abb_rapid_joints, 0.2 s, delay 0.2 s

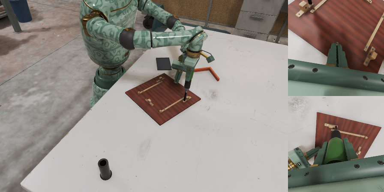R joints 111 26 -94 54 133 -114 66, 664 -246 182, 0 0 -100, -1 -100 0, 36. L joints 82 6 -84 63 116 -56 147, 572 -123 27, -2 -71 -71, -100 1 1, 2. Torso joints 217. Base. Camera 815 -1074 792, -32 66 -68, 90 44 0
T_ROB_R: MoveAbsJ [111.0,26.1,-93.7,53.7,133.3,-114.5,66.0], vmax, fine, tool0;
T_ROB_R: g_MoveTo 36.4;
T_ROB_L: MoveAbsJ [81.6,6.5,-84.0,63.1,116.3,-56.2,147.1], vmax, fine, tool0;
T_ROB_L: g_MoveTo 1.7;
Set_torso [217.4];
Set_base [0.0,0.0,0.0];

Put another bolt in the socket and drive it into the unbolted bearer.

T_ROB_R: MoveAbsJ [110.7,26.1,-93.6,53.6,133.0,-114.1,65.8], vmax, fine, tool0;
T_ROB_R: g_MoveTo 0.8;
T_ROB_L: MoveAbsJ [80.8,5.8,-83.8,61.6,116.1,-56.0,145.9], vmax, fine, tool0;
T_ROB_L: g_MoveTo 0.0;
Set_base [0.0,0.1,0.0];
